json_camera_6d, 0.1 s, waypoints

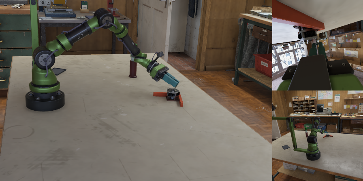R 189 -36 1758, 77 58 -26, 48 -27 83, 11. Camera 633, 5 -94 -34
{"arm": {"position": [0.189, -0.036, 1.758], "rotation": [-0.412, 0.767, 0.493, 0.484, -0.274, 0.831], "gripper": 0.011}}

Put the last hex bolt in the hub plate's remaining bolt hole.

{"arm": {"position": [0.189, -0.036, 1.758], "rotation": [-0.408, 0.769, 0.492, 0.485, -0.273, 0.831], "gripper": 0.000}}
